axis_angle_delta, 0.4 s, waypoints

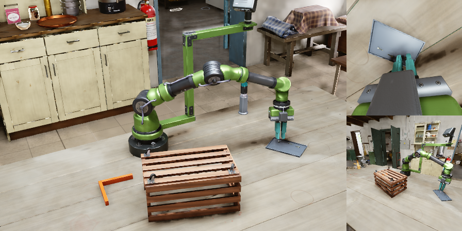R 247 501 45, 13 -6 -99, -42 -91 0, 13. Camera 1514 -548 981, -81 36 -46, 42 90 -4

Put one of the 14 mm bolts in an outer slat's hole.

position: 0.1 0.0 -2.8; rotation: 0.00 0.00 1.00 1.0
